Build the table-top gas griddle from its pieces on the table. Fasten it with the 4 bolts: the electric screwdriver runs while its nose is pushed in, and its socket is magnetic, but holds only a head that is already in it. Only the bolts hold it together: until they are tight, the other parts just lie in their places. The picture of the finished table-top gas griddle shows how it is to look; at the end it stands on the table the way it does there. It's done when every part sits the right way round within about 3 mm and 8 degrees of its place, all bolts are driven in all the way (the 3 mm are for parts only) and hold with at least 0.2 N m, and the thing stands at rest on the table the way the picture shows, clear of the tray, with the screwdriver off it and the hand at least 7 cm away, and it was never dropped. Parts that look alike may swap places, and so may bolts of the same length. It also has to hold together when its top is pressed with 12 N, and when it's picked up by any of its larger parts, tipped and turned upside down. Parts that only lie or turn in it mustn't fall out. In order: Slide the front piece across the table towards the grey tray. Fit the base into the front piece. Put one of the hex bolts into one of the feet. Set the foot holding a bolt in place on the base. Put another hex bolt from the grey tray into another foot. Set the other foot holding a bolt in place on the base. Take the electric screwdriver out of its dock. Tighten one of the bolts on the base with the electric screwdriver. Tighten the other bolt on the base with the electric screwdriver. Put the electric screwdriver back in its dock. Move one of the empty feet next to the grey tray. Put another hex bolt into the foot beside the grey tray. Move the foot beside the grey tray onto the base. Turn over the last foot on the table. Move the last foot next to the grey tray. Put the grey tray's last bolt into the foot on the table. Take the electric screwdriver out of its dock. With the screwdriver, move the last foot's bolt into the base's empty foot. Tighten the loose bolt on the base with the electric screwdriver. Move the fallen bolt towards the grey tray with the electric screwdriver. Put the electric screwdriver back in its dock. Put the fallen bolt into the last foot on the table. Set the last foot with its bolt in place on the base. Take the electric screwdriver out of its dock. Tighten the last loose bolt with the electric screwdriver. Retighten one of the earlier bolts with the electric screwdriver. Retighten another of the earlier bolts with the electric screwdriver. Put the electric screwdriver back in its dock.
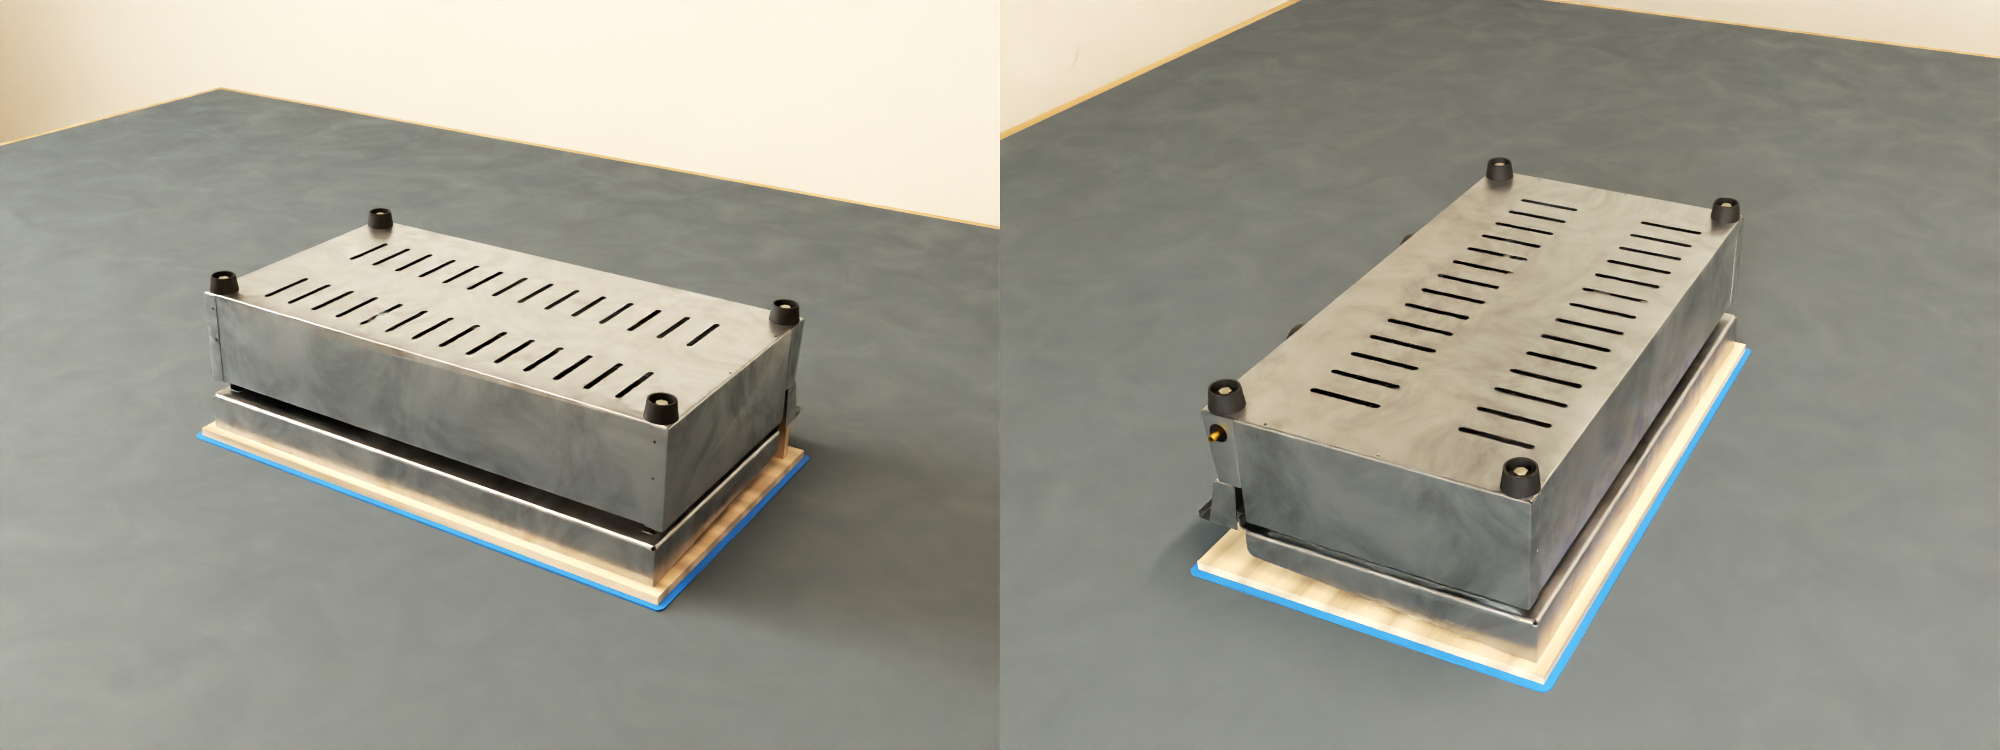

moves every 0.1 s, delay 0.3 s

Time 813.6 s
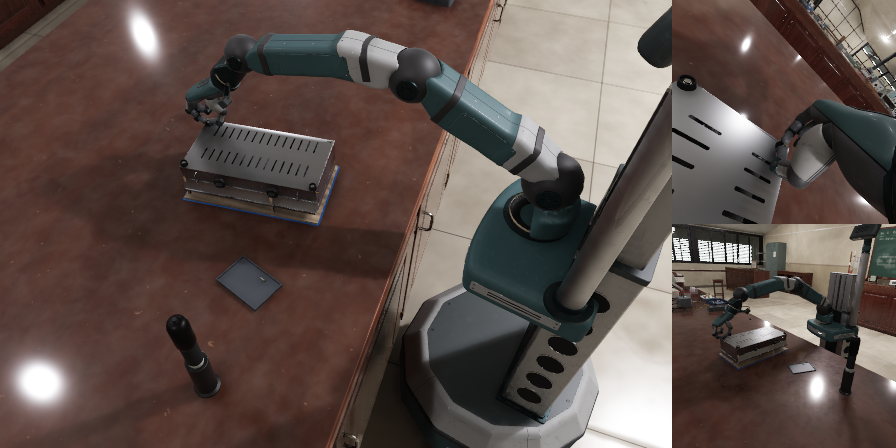C551 R425711501500600500406500535001t518535605i519556607m507544568e536652463

R500503506i500499501
R499503503
hold
R499502499t499501500i500499500
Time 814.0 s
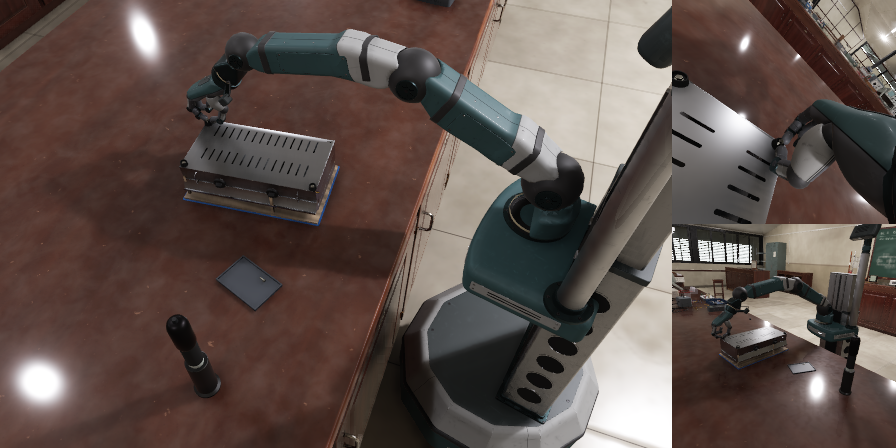C551 R425711503500600500407500536000t518534606i519555607m506544569e536652464

R500502499i500498499
hold
R502499501t500501500i500499500m500500501
hold
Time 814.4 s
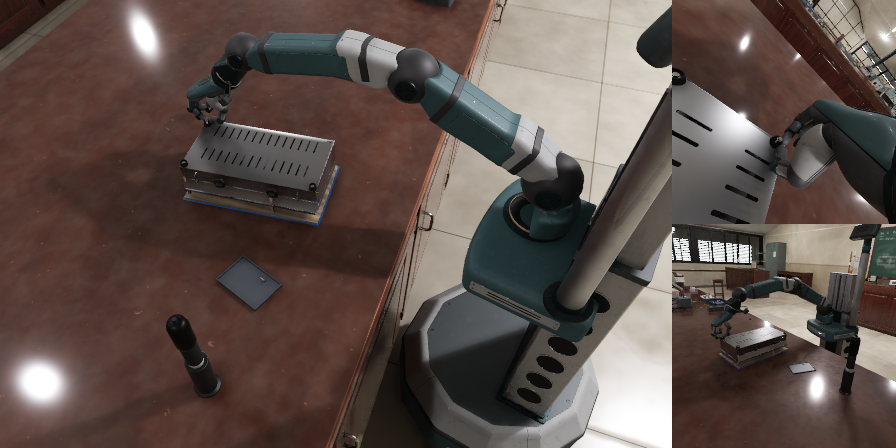C551 R425712503500600500407500536000t517535606i519554607m506544569e536652464

R500500500
Rt500501500i500499500
hold
hold
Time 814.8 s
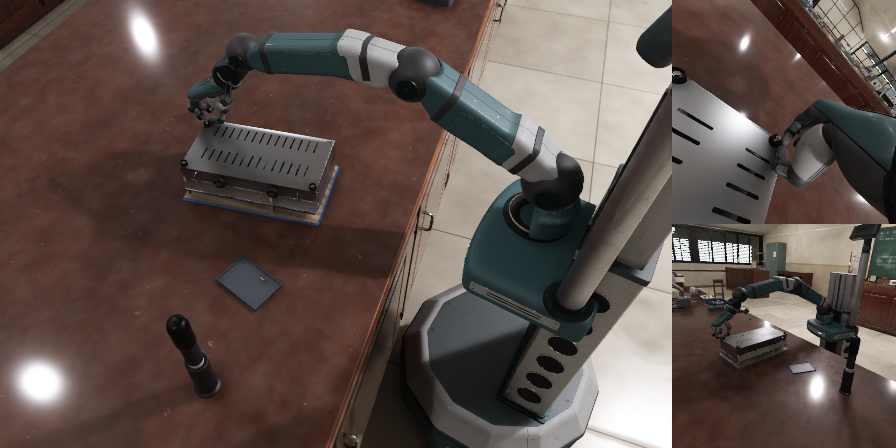C551 R426712503500600500407500536000t518536606i519553607m506544570e536652464

Rt500501500i500499500
hold
Rt500499500i499503500m500500501
Rt500493502i499510501m500499503
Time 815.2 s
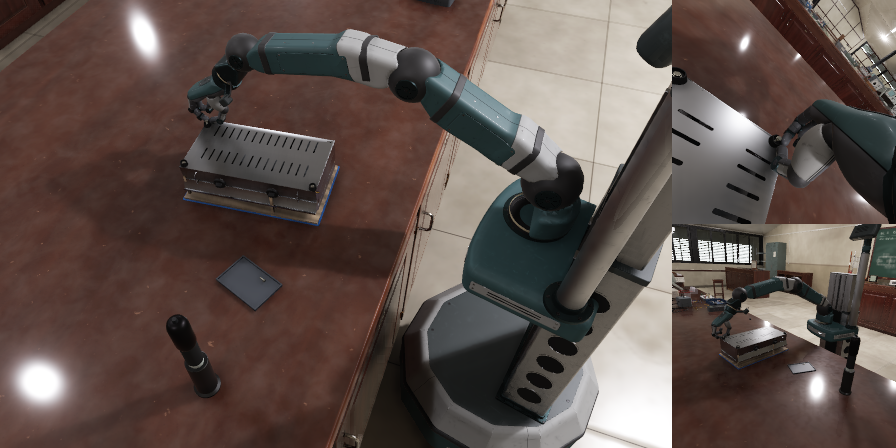C551 R426712503500600500407500536000t518536606i519552607m506544570e536652464

Rt500490501i498514501m500500504
Rt500492500i499512501
Rt500494500i499507500
hold
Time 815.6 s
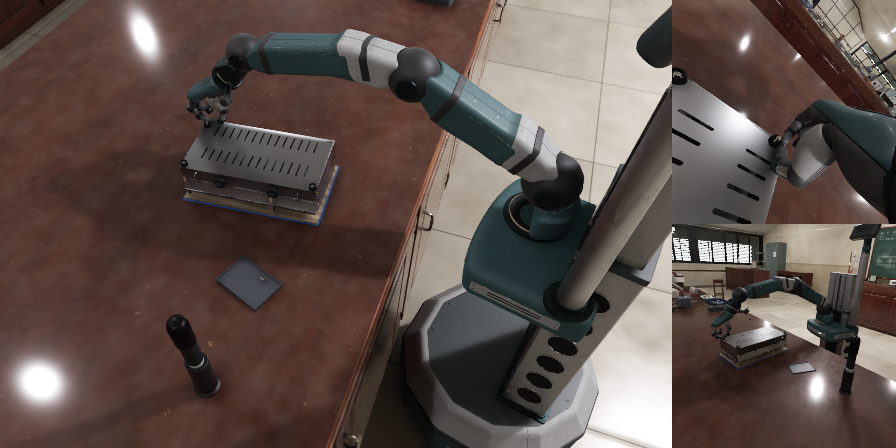C551 R426712503500600500407500536009t518530607i518563608m507544573e536652464

hold
hold
hold
Rt499500500
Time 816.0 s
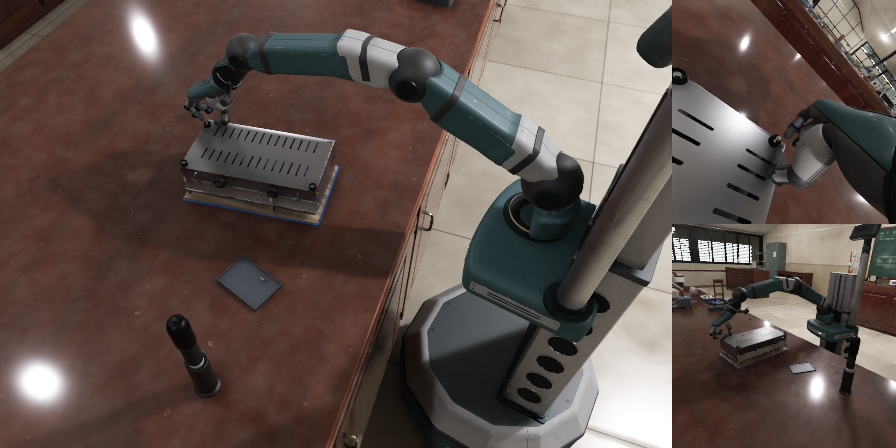C551 R426712503500600500407500536015t518526606i517568608m506544574e536652464

R499499500
R499496500
R500492500
R501489500
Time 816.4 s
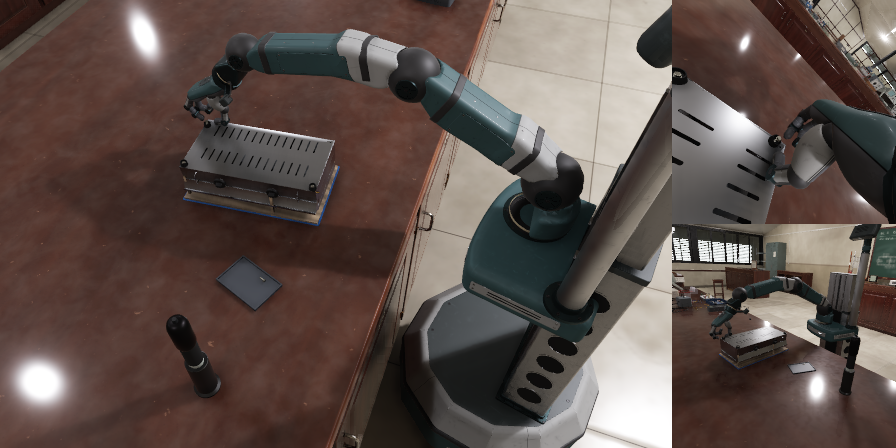C551 R426712503500600500407500536015t517526606i517568608m506544574e536652464

R501486500
R501485500
R500486500
R500489500
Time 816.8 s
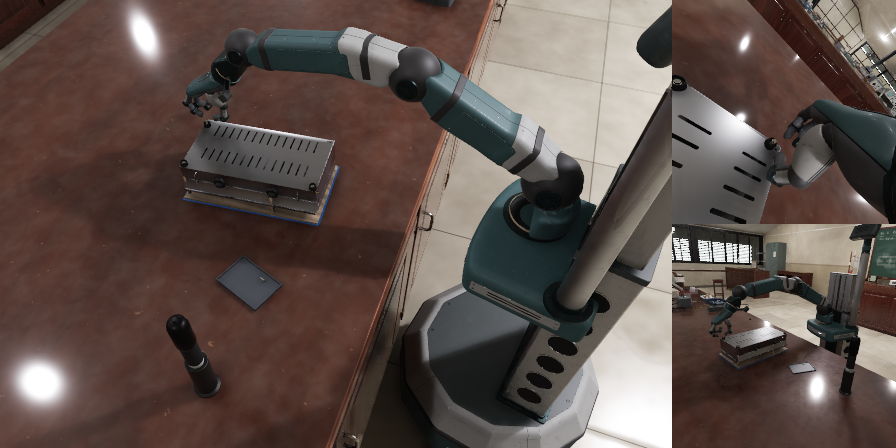C551 R426708503500600500407500536015t517526606i517568608m506544574e537651464

R500493501
hold
hold
hold
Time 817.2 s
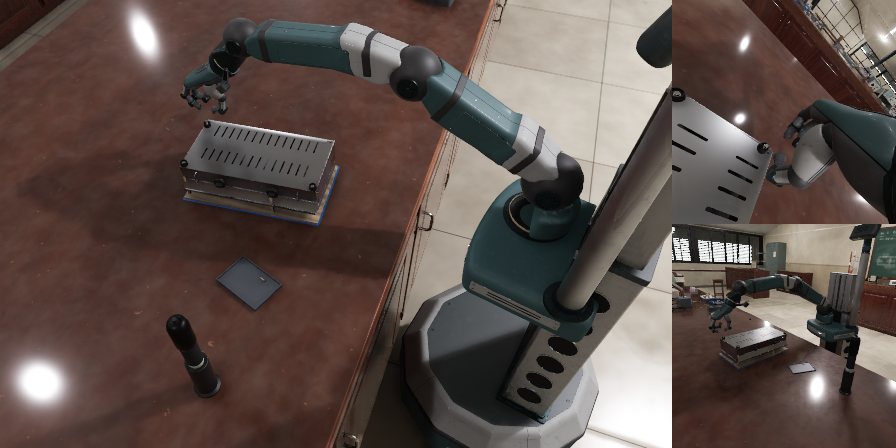C551 R426703503500600500407500536015t517526606i517568608m506544574e537651464

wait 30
R500501499
R498507495500499500500
R495513490500498500500
R495517490
R497516493500499500500
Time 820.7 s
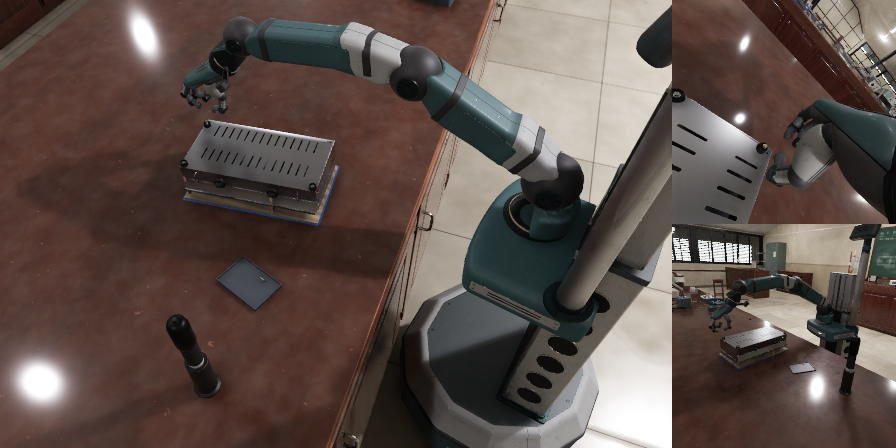C551 R425704502500600500407500536015t517526606i517568608m506544574e537651464

R499513496
R499510498
R499506499
hold
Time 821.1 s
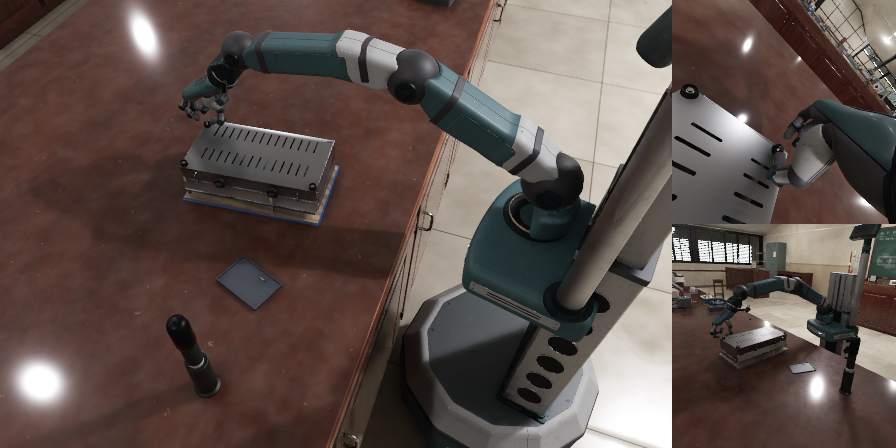C551 R424711499500600500406500534015t517526606i517568608m506544574e536652463

hold
hold
hold
hold
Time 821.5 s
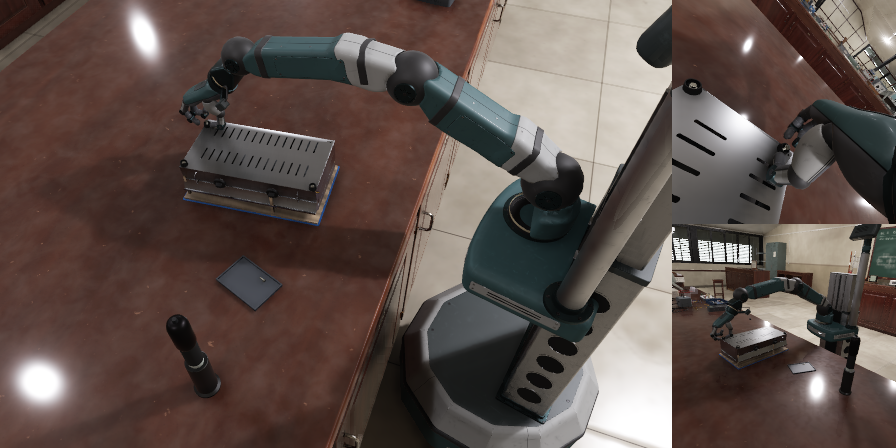C551 R424712499500600500406500534015t517526606i517568608m506544574e535652463

hold
hold
hold
hold
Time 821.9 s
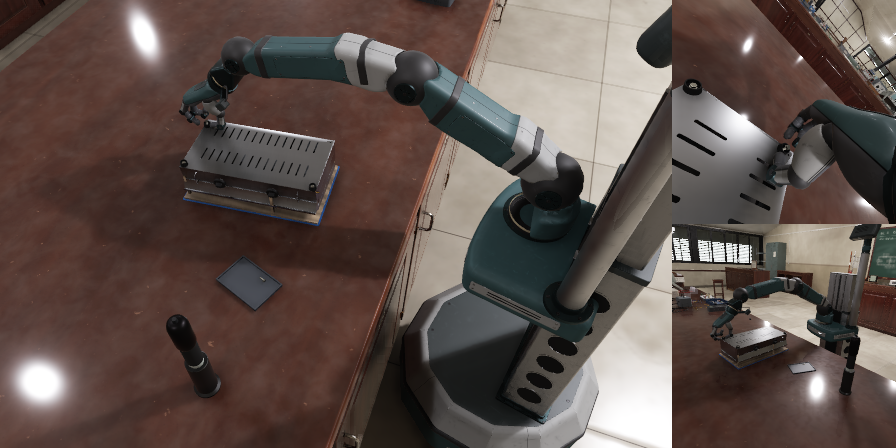C551 R424712499500600500406500534015t517526606i517568608m506544574e535652463

hold
Rt501505500i500495500
hold
Ri501495500
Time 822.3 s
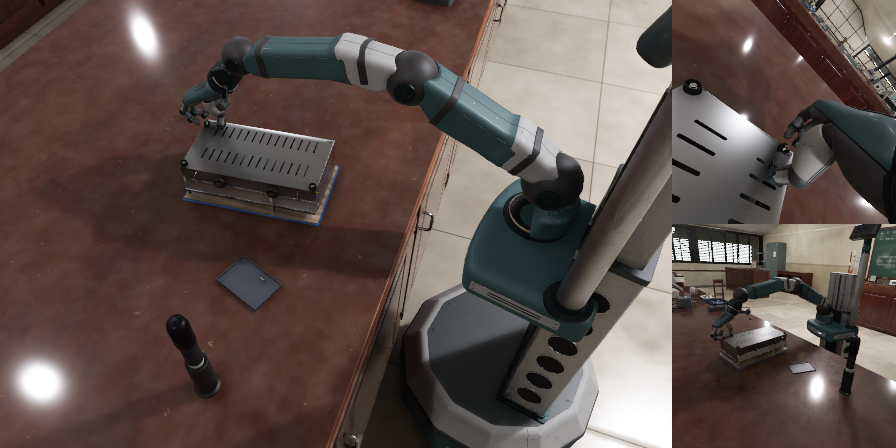C551 R424712499500600500406500534015t517526606i517568608m506544574e535652463

Ri501494500
Rt500502500i501494500
Rt500502500i500494500
Rt500503500i500494500
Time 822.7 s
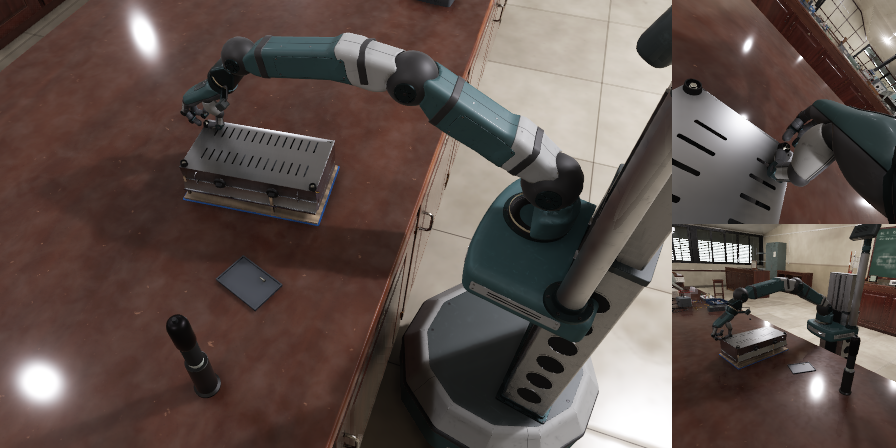C551 R424712499500600500406500534007t518531606i518562608m507544574e535652463

Rt500500499i500498498
Rt500503499i501496498m500499498
Rm500500497
Rt500503499m500500497
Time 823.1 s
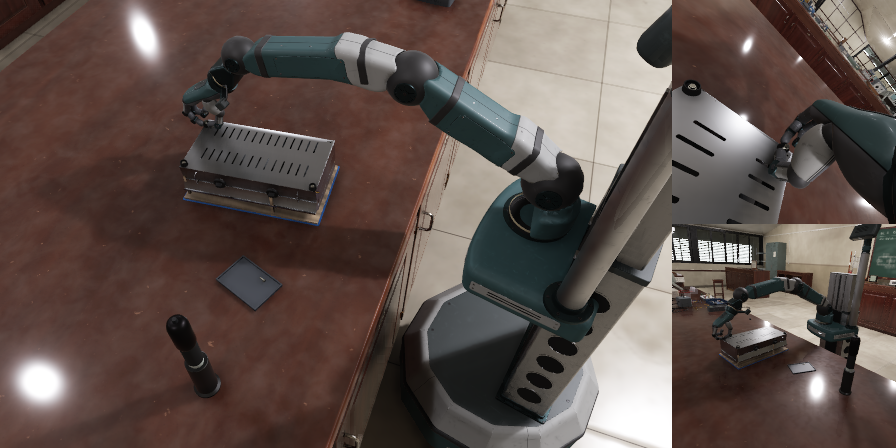C551 R424711499500600500406500534005t518531607i518557609m507544574e535652463

Rm500500497
Rt500502500m500500497
R500503501i500498500
Rm500499498
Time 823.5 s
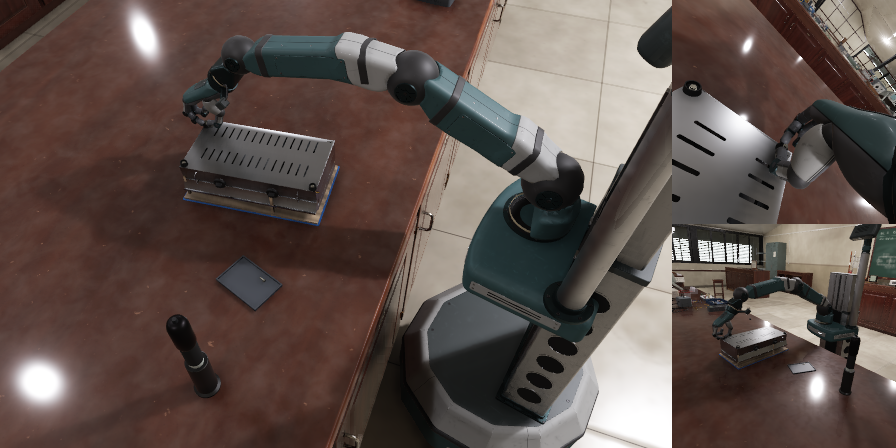C551 R424711499500600500406500534001t518534606i519555607m507545571e535652463

hold
Rt500502500i500498500
hold
Ri500498500
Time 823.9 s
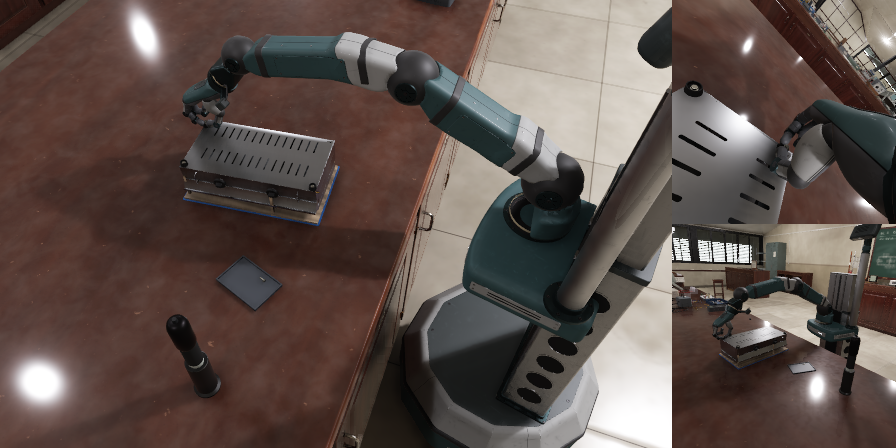C551 R424711499500600500406500534000t517535606i519554607m507544568e535652463

hold
Ri500498500
hold
hold
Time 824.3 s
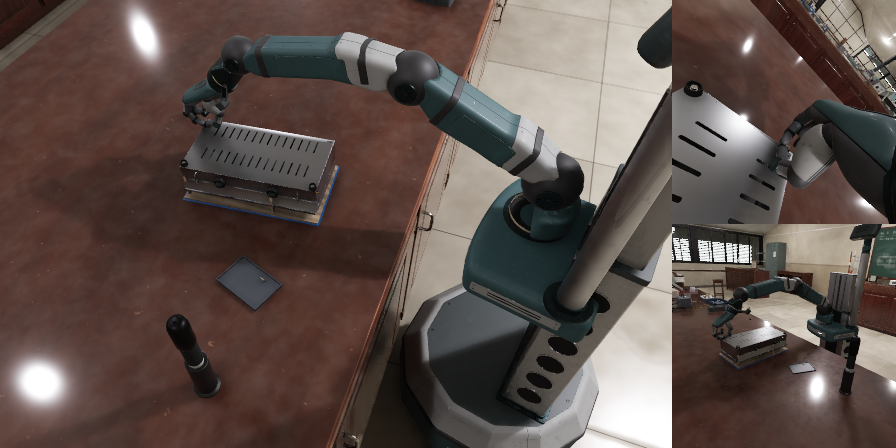C551 R424711499500600500406500534000t518535606i519554607m507544568e535652463

Rt500502500
Ri500498500
hold
R500503502
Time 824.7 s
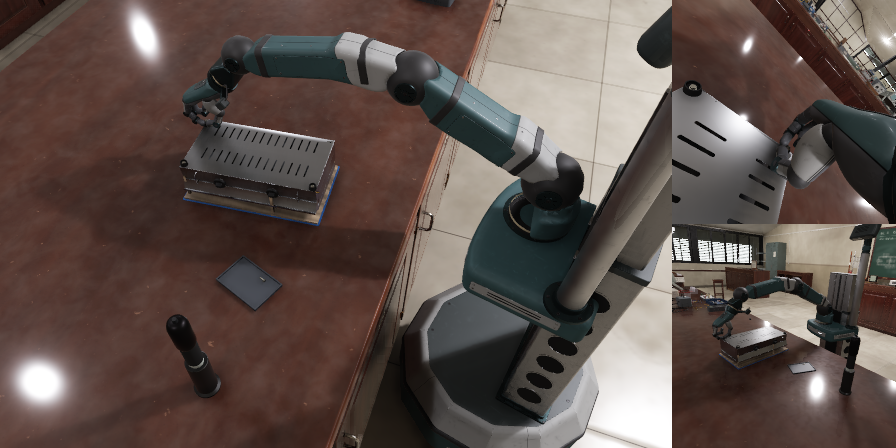C551 R424711499500600500406500534000t518536605i519553607m507544568e535652463

R501502505500501500500
R501502509
R500502510500502500500m499500500
R499503509m499500501
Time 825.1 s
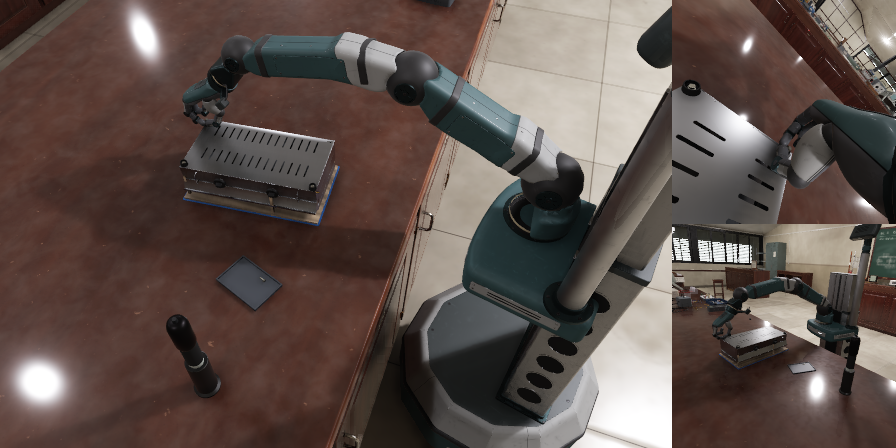C551 R424711500500600500406500534000t518536605i519551607m507544568e535653463

R499503505
hold
R499503500
R500502499
